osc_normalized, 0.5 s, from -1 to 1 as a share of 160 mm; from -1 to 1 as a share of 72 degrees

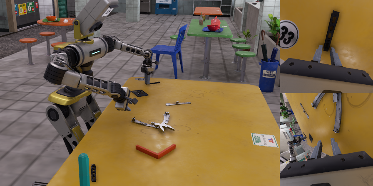R 380 -107 109, -1 76 -65, 10 -65 -76, 30. L 184 569 21, 0 0 -100, 74 -67 0, 27. Base. Camera 1097 -1511 747, -40 85 -34, 90 43 1

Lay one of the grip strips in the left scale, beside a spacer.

[0.000, 0.000, 0.000, 0.000, 0.000, 0.000, 0.46, -0.001, 0.000, -0.039, 0.000, 0.000, 0.000, 1.00, 0.000, 0.000, 0.000]
